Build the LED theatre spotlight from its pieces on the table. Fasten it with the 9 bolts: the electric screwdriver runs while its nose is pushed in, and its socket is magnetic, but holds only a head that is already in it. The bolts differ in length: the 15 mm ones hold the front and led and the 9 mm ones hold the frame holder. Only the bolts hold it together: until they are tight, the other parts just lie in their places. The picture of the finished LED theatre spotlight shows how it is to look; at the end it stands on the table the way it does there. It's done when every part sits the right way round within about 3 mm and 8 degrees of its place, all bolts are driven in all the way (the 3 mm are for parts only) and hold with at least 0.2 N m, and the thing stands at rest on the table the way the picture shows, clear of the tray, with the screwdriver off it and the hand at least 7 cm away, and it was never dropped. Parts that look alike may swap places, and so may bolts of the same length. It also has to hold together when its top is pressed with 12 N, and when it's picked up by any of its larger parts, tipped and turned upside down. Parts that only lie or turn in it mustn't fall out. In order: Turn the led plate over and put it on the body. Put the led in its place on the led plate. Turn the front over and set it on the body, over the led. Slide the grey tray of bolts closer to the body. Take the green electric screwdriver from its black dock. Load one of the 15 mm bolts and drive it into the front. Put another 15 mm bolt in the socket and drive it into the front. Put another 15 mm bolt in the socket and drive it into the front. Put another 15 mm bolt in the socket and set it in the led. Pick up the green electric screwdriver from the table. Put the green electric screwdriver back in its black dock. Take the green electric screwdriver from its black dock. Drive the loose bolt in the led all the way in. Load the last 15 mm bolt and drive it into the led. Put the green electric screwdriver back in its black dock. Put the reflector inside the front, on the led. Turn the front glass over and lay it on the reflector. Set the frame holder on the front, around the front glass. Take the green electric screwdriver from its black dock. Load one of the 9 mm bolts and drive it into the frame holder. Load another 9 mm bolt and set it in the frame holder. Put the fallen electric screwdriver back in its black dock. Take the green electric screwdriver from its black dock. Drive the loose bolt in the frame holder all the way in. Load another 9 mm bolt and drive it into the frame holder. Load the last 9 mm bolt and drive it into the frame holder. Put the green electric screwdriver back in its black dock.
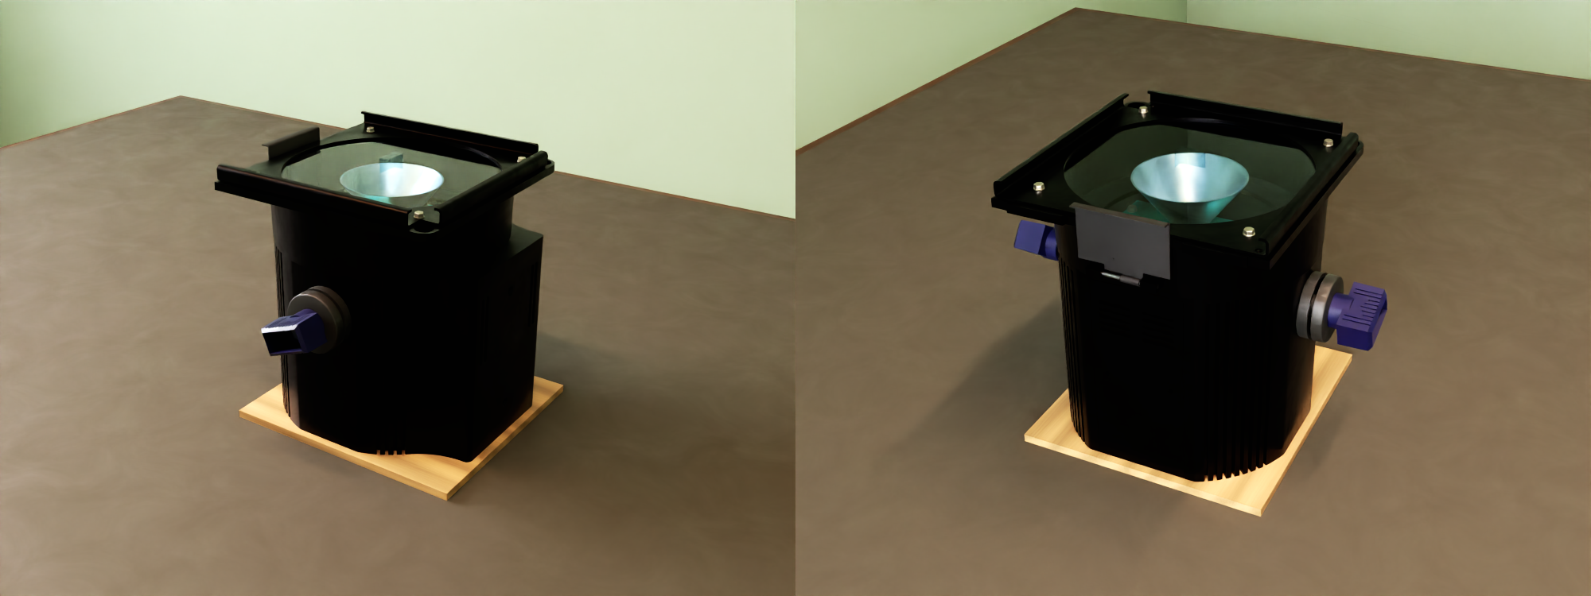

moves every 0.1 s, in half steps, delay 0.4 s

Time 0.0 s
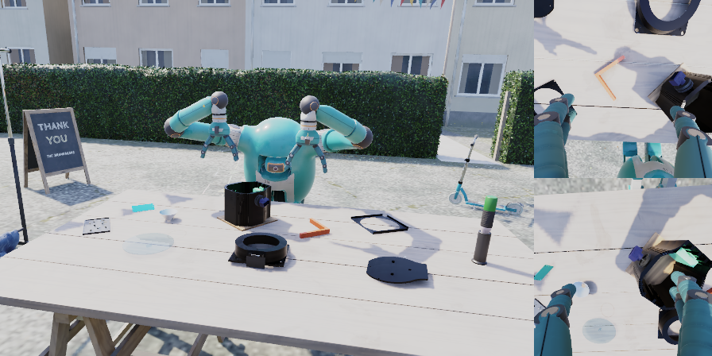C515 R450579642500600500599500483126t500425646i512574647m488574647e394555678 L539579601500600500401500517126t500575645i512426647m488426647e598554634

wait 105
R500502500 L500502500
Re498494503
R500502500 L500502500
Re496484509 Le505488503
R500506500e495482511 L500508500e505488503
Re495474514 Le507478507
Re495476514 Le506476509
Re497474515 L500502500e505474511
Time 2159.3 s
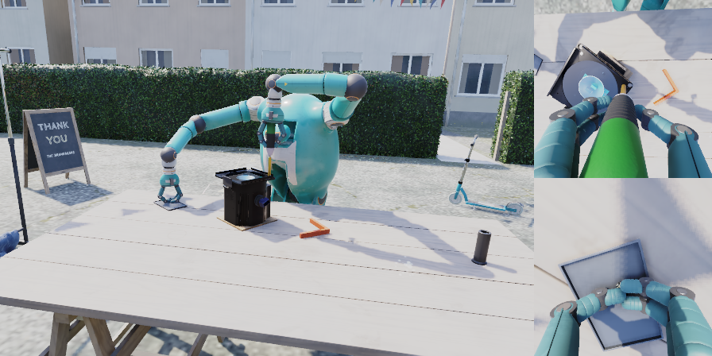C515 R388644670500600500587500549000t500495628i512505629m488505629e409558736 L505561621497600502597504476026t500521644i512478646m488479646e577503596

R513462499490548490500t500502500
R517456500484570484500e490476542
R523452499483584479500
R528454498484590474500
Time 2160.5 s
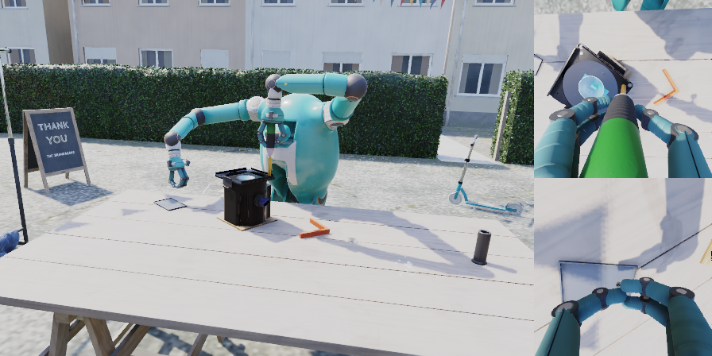C515 R401624668518594470575468442000t500495628i512505630m488505630e407551756 L505561621497600502597504476026t500521644i512478646m488479646e577503596

R544462496503574439500
R545462495506572436500e507480529
R545464495508568432500
R545466495509564431500
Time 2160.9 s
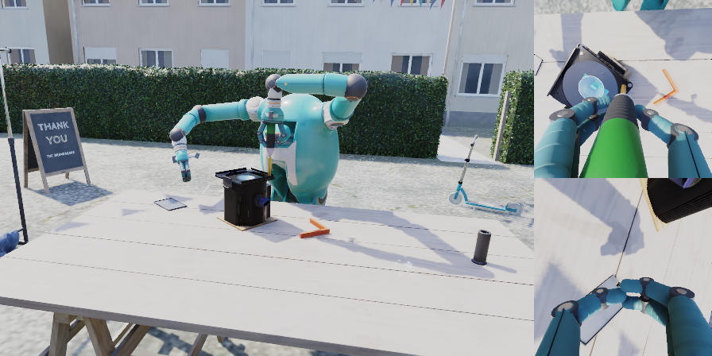C515 R411615667527585454512450414000t500495628i512505630m488505630e408547765 L505561621497600502597504476026t500521644i512478646m488479646e577503596

R547468496511562428500
R542464495514558424500 Lt500480492
R542464495515554423500
R545464495516550421500i500499500m500498500
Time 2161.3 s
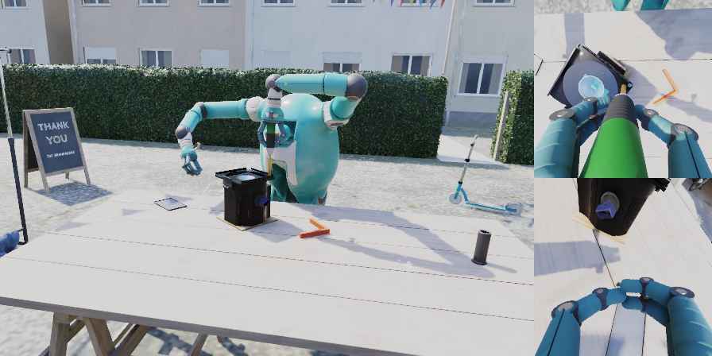C515 R421606665536572440445464425000t500495628i512505630m488505630e409543771 L505561621496600502597504476026t500521644i512478646m488479646e577503596

R546466493516546418500
R543468494516540418500e508522520
R538472497514532427500i500498499e511536522
R527480499511522446500t500502499e511534520
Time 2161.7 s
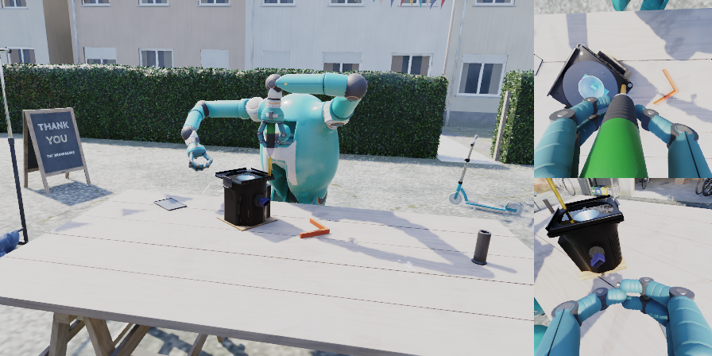C515 R430598664542556429411513457000t500495628i512505630m488505630e411542776 L505561621497600502597504476026t500521644i512478646m488479646e577503596

R516486499508512467500e509524511
R508494499504506483500
Rm500498499
Rt500503498i500497499
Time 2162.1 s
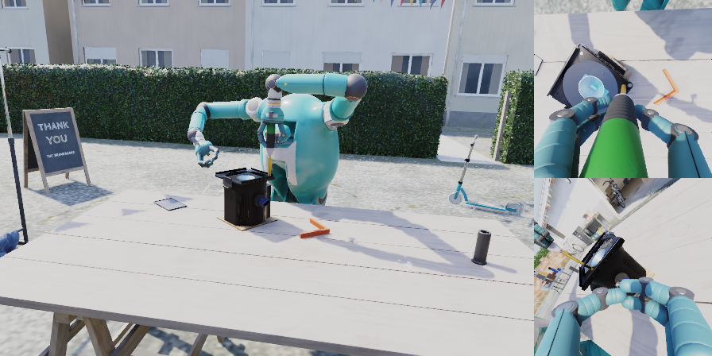C515 R440591663547539421427567489000t500495629i512505630m488505630e413545781 L505561621497600502597504476026t500521644i512478646m488479646e577503596

Rm500497498
Rt500504498
hold
hold
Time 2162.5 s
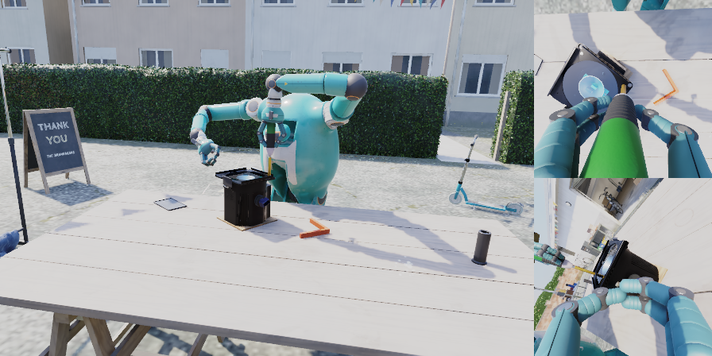C515 R442589663548534419438578496000t500496628i512505630m488505630e414548782 L505561621496600502597504476026t500521644i512478646m488479646e577503596

hold
Rt500503498
hold
hold
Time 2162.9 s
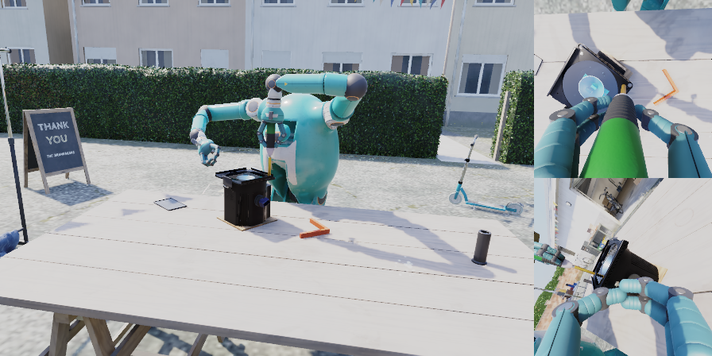C515 R442589663548534419438578496000t500496629i512504630m488504630e414549782 L505561621497600502597504476026t500521644i512478646m488479646e577503596

hold
hold
hold
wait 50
L501504498
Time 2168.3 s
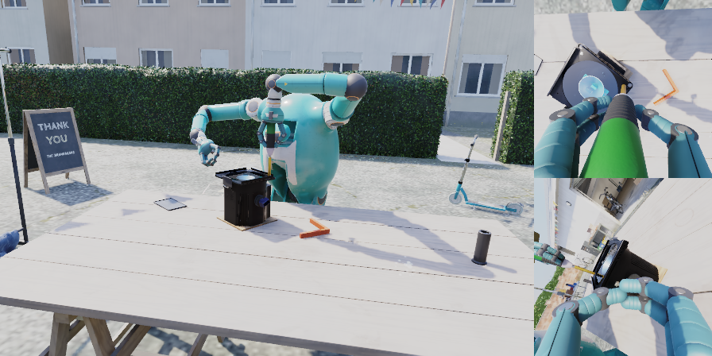C515 R442589663548534419437578495000t500496629i512504630m488504630e414549782 L505561621497600502597504476026t500521644i512478646m488479646e577503596

L501498498501500498500
L498480499
L496462499503500500500
L469462505511500505500m500514495
L436482514522500513500
R505508489 L411500519529500518500e452520491
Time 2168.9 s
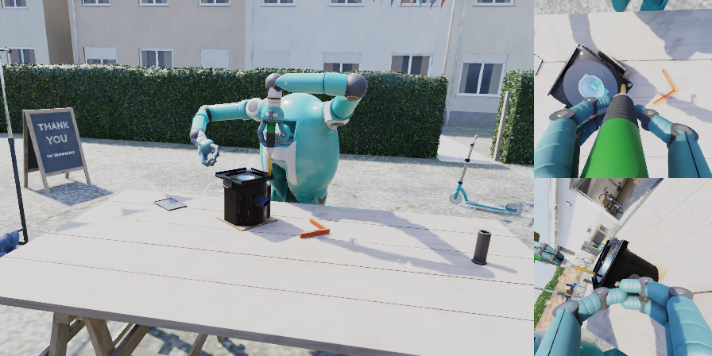C515 R442589663548534419437578496000t500496629i512504630m488504630e414549782 L505560621497600502597503477026t500522644i512478646m488479646e577503596

R513512478501500498500e494524481 L403506520531500519500
R519518469502502497500 L404506519531500519500
R521514463 L404498519530500521500
R520518468502502497500 L408508516531500519500
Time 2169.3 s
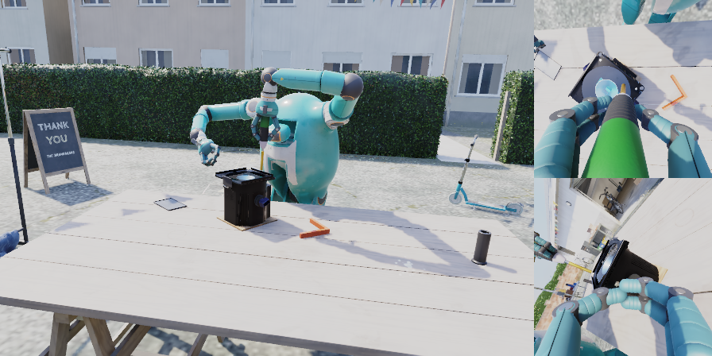C515 R442589663548534419437578496000t500496629i512504630m488504630e414548782 L495554623491599514597512477026t500522644i512478646m488479646e574503596

R516508474 L409508515531500519500
R509496480 L428504513524500514500
R506488487 L452502510516498509500
R506484492 L475500507508498506500
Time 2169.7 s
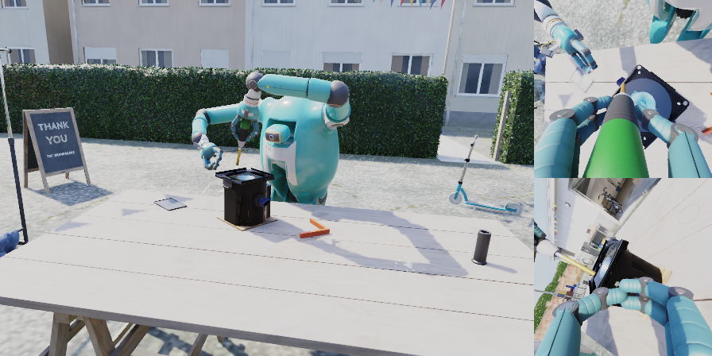C515 R447592656548534419439579497000t500496629i512504630m488504630e412553776 L474556628478591536594530482026t500522644i512478646m488479646e561510595

R505486493
R503492495
hold
hold
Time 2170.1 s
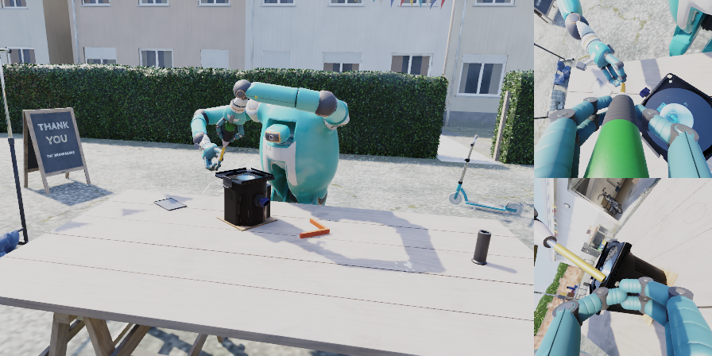C515 R448591652548534419439579497000t500496629i512504630m488504630e410553771 L459556631470581550591540488026t500522644i512478646m488479646e551518596

hold
hold
hold
hold
hold
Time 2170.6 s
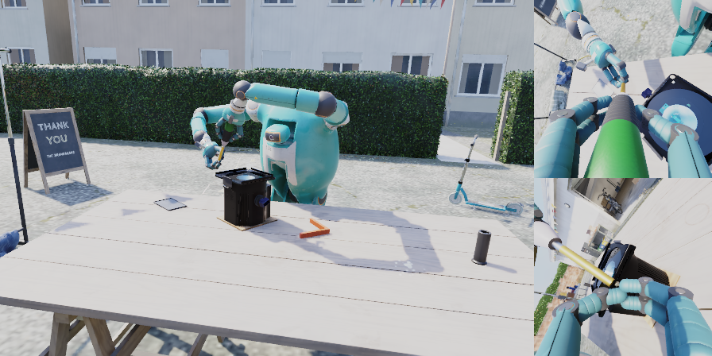C515 R449589651548534419439579497000t500496629i512504630m488504630e410551770 L459557631469581550590541488026t500522644i512478646m488479646e551519596

hold
hold
hold
hold
hold
hold
hold
hold
hold
hold
hold
hold
hold
hold
hold
hold
hold
hold
hold
Lt500479491
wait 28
R500498503
R502496504
R502498504
hold
R500500500
R502498497
R502496497
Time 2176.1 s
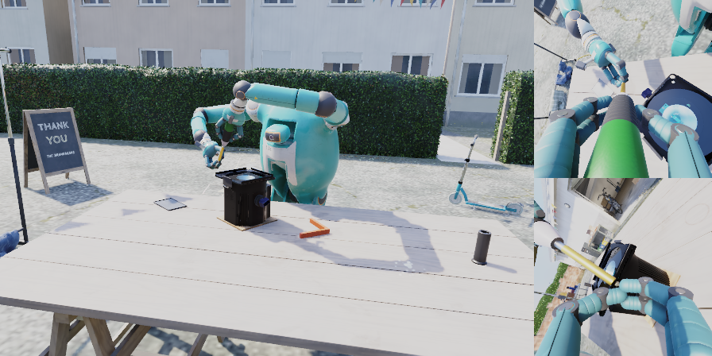C515 R449589651548534419439579497000t500496629i512504630m488504630e410551770 L459557631469581550590541488026t500522644i512478646m488479646e551519596

R502494497
R502496497
R503500495
R503502495
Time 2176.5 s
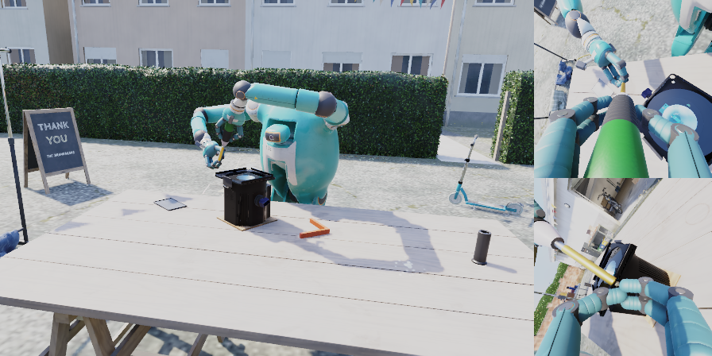C515 R449589651548534419439579498000t500496629i512504630m488504630e410551770 L459557631469581550590541488026t500522644i512478646m488479646e551519596

R503502495
R504500498505498503500 L500498500502496497500
R502498501510498510500 L500498500503488492500
R499496502514498512500 L500498500508476486500e502484504
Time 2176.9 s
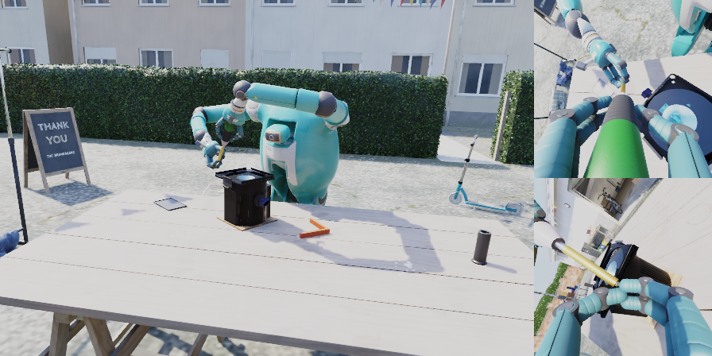C515 R450588650548534419439579498000t500496629i512504630m488504630e410550769 L459557631469581550590541489026t500522644i512478646m488479646e551519596

R496496502514498512500 L502500501513462478500
R497496500509498508500 L499498502514456473500
L499500502515454471500
L500498503514454473500
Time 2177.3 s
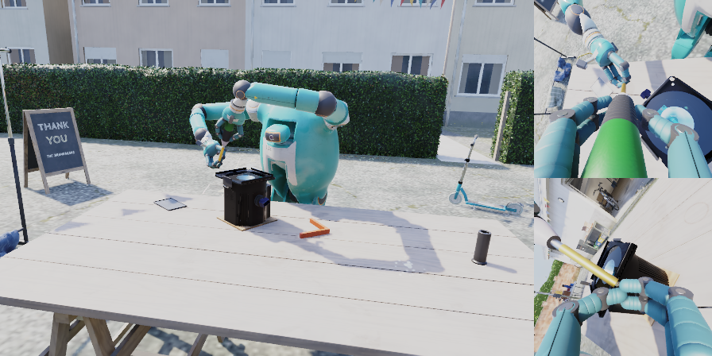C515 R450589650547540421436577501000t500496629i512504630m488504630e408546767 L459557631470581549593537495026t500522644i512478646m488479646e551519596

R500498500 L500498503516454474500e502478504
L502496501516454474500
R502498501 L500496500515456471500
L500496500517456473500
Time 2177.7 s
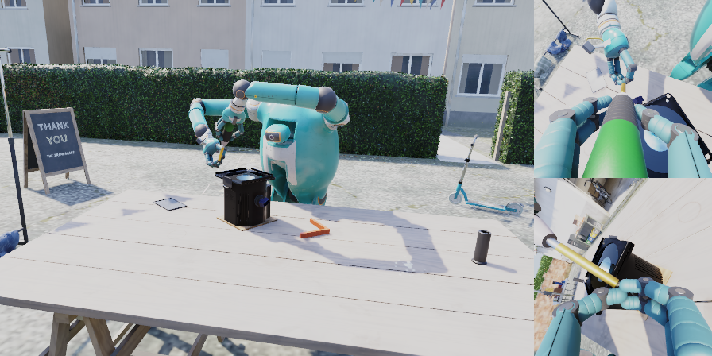C515 R450588650546546424433574504000t500496629i512504630m488504630e407538764 L459557631470582548594517530026t500522644i512478646m488479646e551515597

L500498500516454474500
L500498500514454473500e500478507
R501500498 L500496500514458473500
R500498500505498503500m500498499 L499496502508478486500
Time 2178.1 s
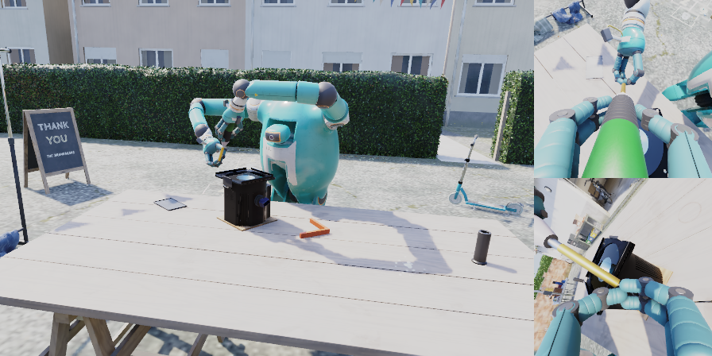C515 R450588650546546424432574504000t500496629i512504630m488504630e407538764 L459556631471583548580493560026t500522644i512478646m488479646e551511598

R497498500510498510500 L500498500498504503500
R497496500512498511500 L501498498491524516500
R499496502510498510500 L502500497490534522500
R499498502507498507500e499474487 L500500500491526516500
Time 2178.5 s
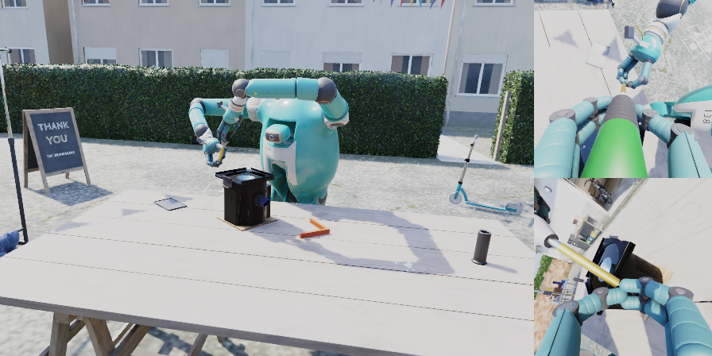C515 R450588650546547424432573504000t500496629i512504630m488504630e407538764 L459556632472583548554473580026t500522644i512478646m488479646e551507599

hold
hold
hold
hold
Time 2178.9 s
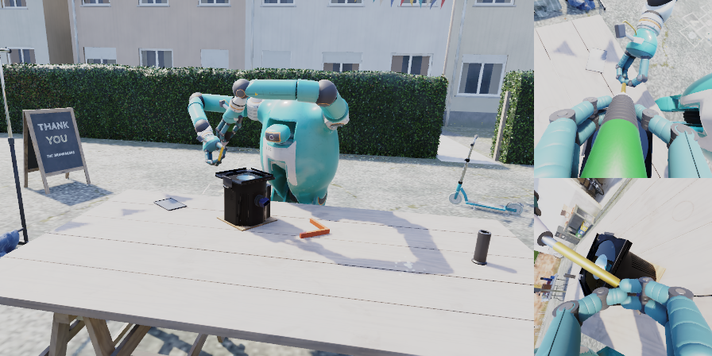C515 R449588651543556429427568508000t500496629i512504630m488504630e407531761 L459556631471583548569484570026t500521644i512478646m488479646e551509598

hold
hold
hold
hold
hold
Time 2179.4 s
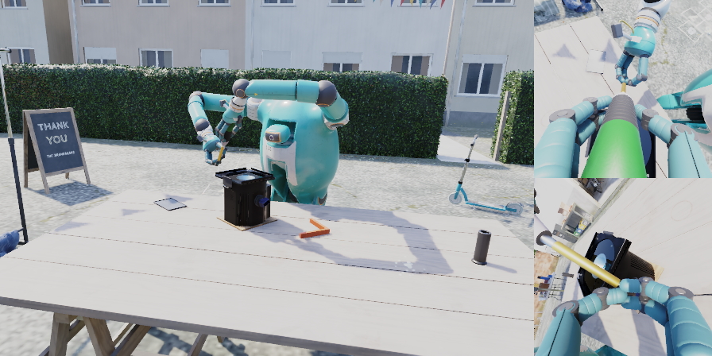C515 R449588651543556430426567509000t500496629i512504630m488504630e407529760 L459556631471583548571485569026t500521644i512478646m488479646e551510598

R500502503t500502499i500498499
R500504503
R498506503t500501499m500499499 Lm500515495
R497508505
R497512508m500499500
R497510508t500502499
R498506503
R500502500t500501500
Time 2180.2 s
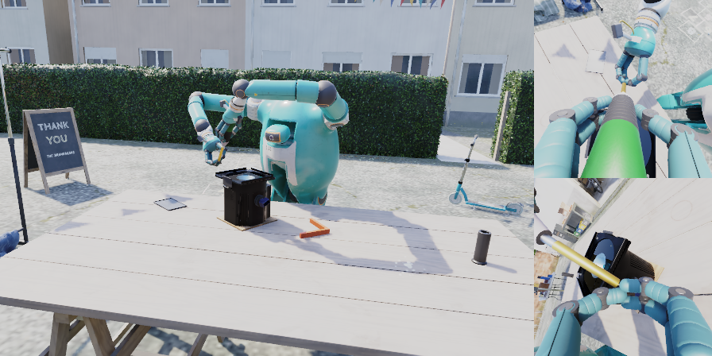C515 R449588651543556430426567508000t500496629i512504630m488504630e407529760 L459557631471583548571485569026t500522644i512478646m488479646e551510598

hold
R502498501
hold
hold
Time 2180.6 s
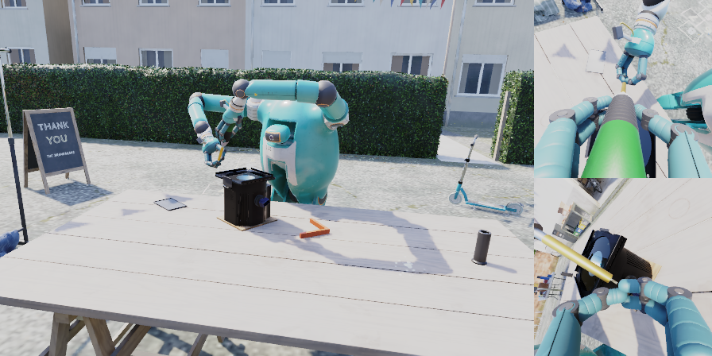C515 R448590652543556430426567509000t500496628i512503630m488505630e407531761 L459556631471583548571485569026t500521644i512478646m488479646e551510598

hold
hold
hold
Ri500500501
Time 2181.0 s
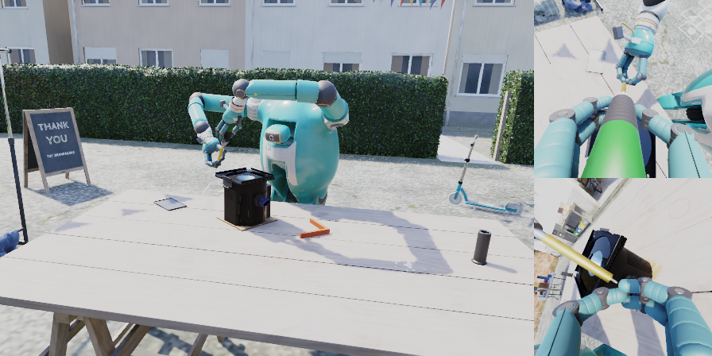C515 R449590652543556430426567509000t500496629i512503630m488505631e407530761 L459556631471583548571485569026t500521644i512478646m488479646e551510598

Ri500500501
Ri500501500
Ri500500499
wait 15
Lt500480492
hold
hold
hold
hold
hold
hold
hold
hold
hold
hold
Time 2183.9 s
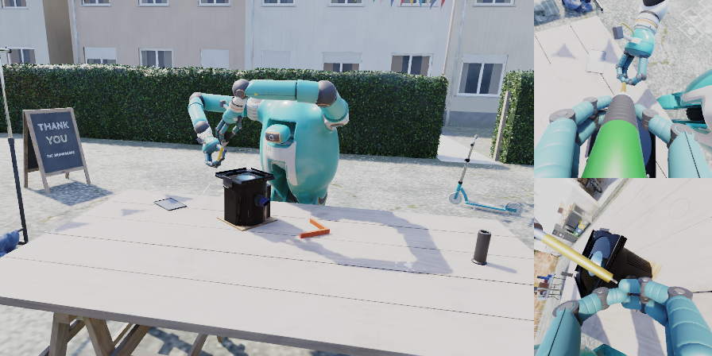C515 R449590652543556430426567509000t500496629i512503630m488505631e407530761 L459556631471583548571485569026t500522644i512478646m488479646e551510598

hold
hold
hold
hold
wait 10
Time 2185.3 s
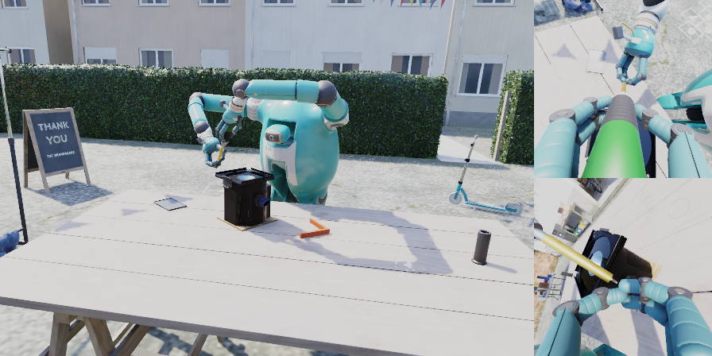C515 R449590652543556430426567509000t500496629i512503630m488505631e407530761 L459556631471583548571485569026t500522644i512478646m488479646e551510598

hold
hold
hold
hold
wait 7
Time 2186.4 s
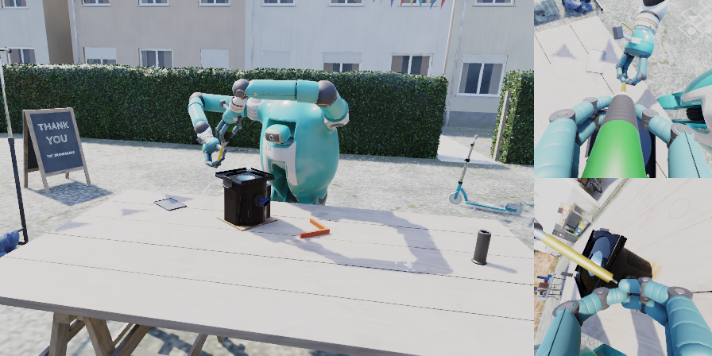C515 R449590652543556430426567509000t500496629i512503630m488505631e407530761 L459556631471583548571485569026t500522644i512478646m488479646e551510598

R495498507t500499499i500501500m500500499
R490498518t500498500i500502501m500501500
R488496524t500491501i500509501m500507500
R488494524t500491501i500509501m500508500
R491496516
hold
R500500500
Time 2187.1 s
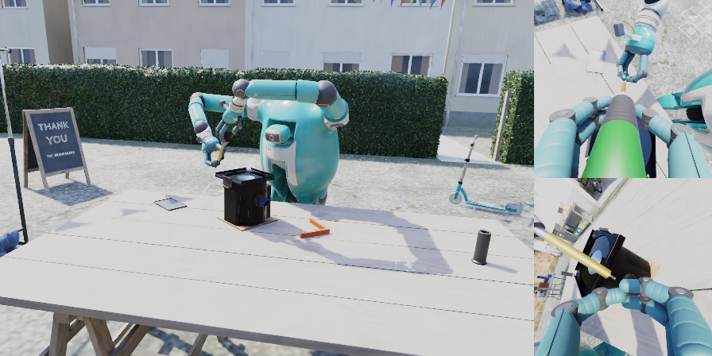C515 R447590655543557430426567509000t500494629i512505630m488506630e407531764 L459556631471583548571485569026t500522644i512478646m488479646e551510598

hold
hold
hold
hold
hold
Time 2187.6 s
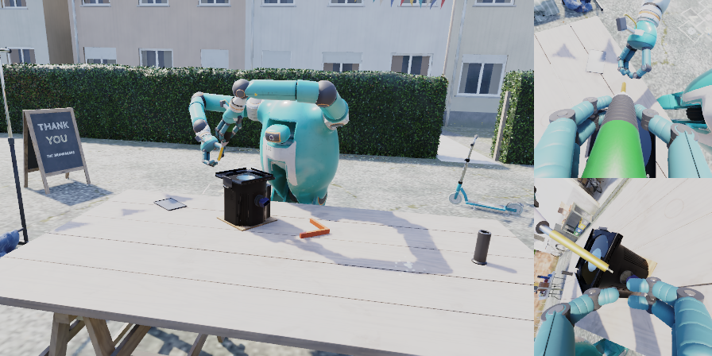C515 R446589657543556430426567509010t500486629i512513631m488513630e408530768 L459557631471583548571485569026t500522644i512478646m488479646e551510598

hold
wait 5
R498498503
R478484521512504501500 L502494494498500499500
R453466543525510503500 L504490488495500494500
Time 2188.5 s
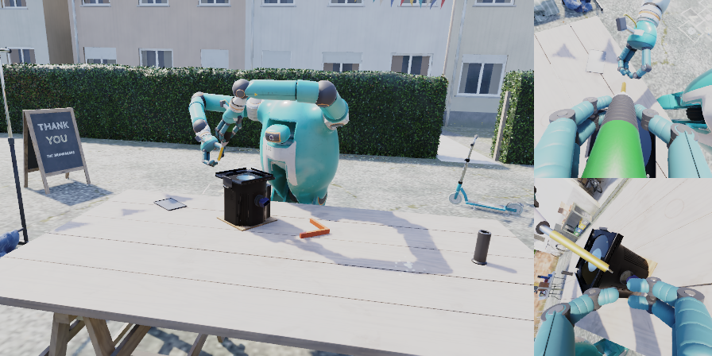C515 R446589657543556430426567509010t500486629i512513631m488513630e408530768 L459556631471583548571485569026t500522644i512478646m488479646e551510598

R438460557535514505500 L498486486480500486500
R432466562543518505500 L489484488463500479500
R429470563546520508500 L482482490451500476500
R428472562548522509500 L482484490449500475500
R428472562546524510500 L485492490456500476500
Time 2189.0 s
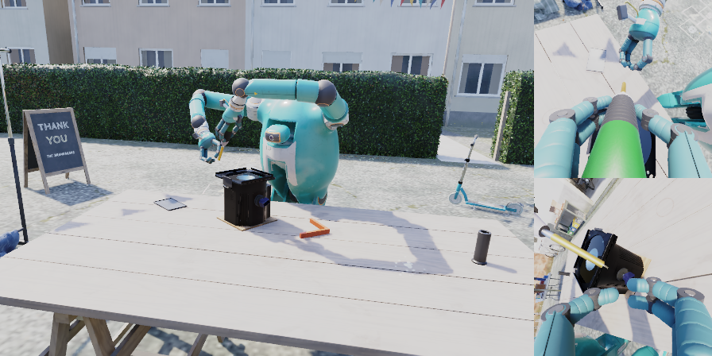C515 R441586662540563433426565517010t500486630i512513631m488513630e410525772 L459556630472584546571485569026t500522644i512478646m488479646e550509599

R429470560545524512500 L487502491462500481500e447470556
R430470559544524514500 L492514494475500487500
R430470559543526515500 L498522499
R431472557539526517500 L501518498
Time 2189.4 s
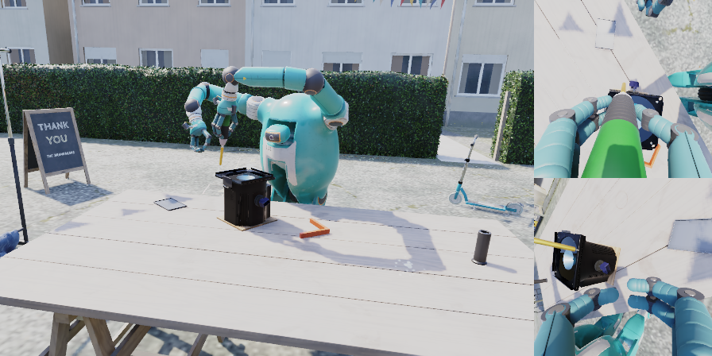C515 R425579676528584453428551547010t500486630i512513631m488513630e414516777 L457553627488598517569496572026t500522644i512478646m488479646e538498609

R435474552536524518500
R450480541529520515500
R466486528519512511500 L500498503
R483494515511506505500
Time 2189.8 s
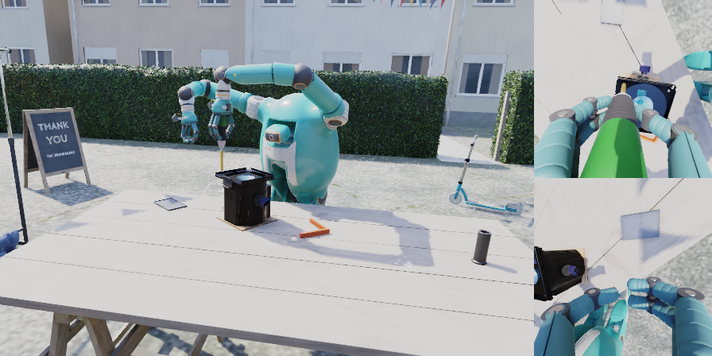C515 R410573690513597478436525573010t500486630i512513631m488513630e414513777 L455556625498600499569502572026t500522644i512478646m488479646e531495616

hold
hold
hold
hold
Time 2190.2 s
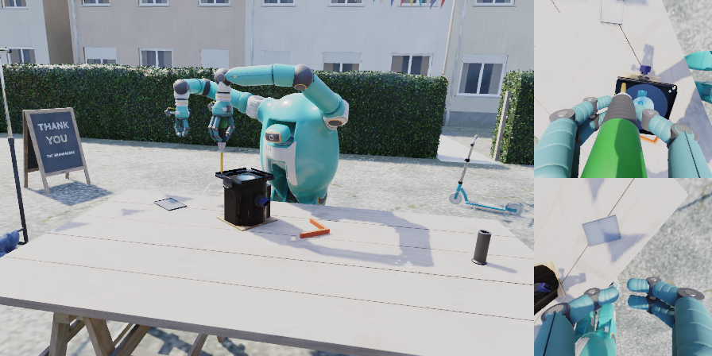C515 R398569700500600498446502584010t500486630i512513631m488513630e414512774 L455557625498600499569502572026t500522644i512478646m488479646e531496616

hold
hold
hold
hold
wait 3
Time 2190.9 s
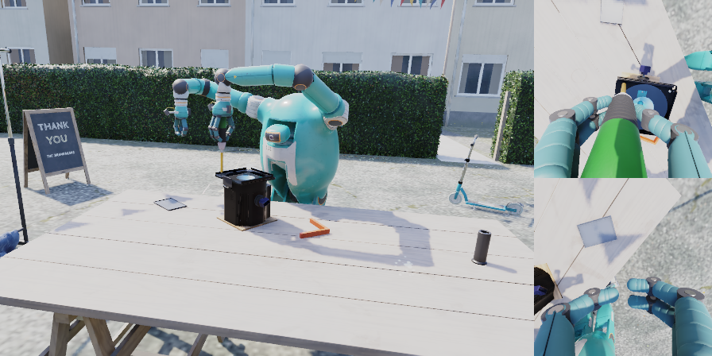C515 R397569700500600499447500585010t500486630i512513631m488513630e414512774 L455557625498600499569502572026t500522644i512478646m488479646e531496616

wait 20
Lm500516494
hold
L501498498
L502498497
L502500497
L501502498
L500504500
L500506500
L502504501
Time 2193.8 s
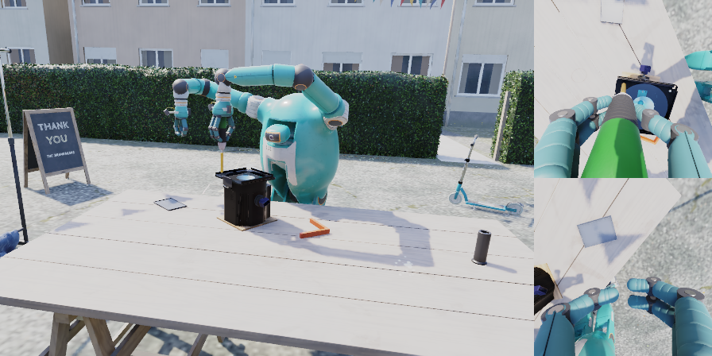C515 R397569700500600499447500585010t500486630i512513631m488513630e414512774 L456557625498600499569502572026t500522644i512478646m488479646e531496616

hold
hold
hold
hold
